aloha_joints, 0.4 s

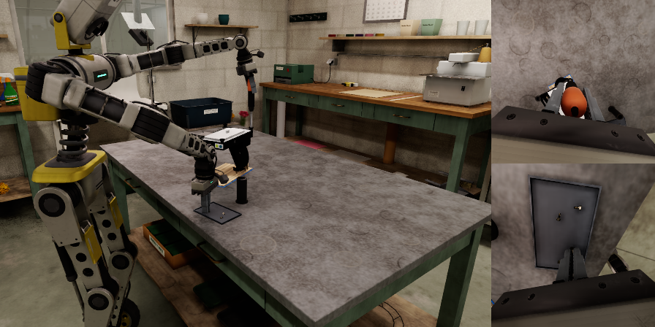R joints 70 12 -111 73 77 -61 -90, 438 -42 775, 0 0 -100, -39 -92 0, 4. L joints 103 43 -94 49 88 -86 25, 610 417 1134, 25 8 -97, 33 -95 0, 34. Torso joints 478. Base. Camera 567 -1196 1336, 1 95 -32, 100 -1 0
[1.800, 0.748, -1.640, 0.853, 1.531, -1.508, 0.430, 0.31, 1.230, 0.209, -1.940, 1.269, 1.347, -1.062, -1.563, 0.04, 0.478, 0.000, 0.000, 0.000]

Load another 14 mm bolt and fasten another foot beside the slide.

[1.790, 0.742, -1.642, 0.841, 1.532, -1.503, 0.426, 0.22, 1.228, 0.206, -1.938, 1.256, 1.350, -1.062, -1.573, 0.00, 0.478, 0.000, 0.000, 0.000]
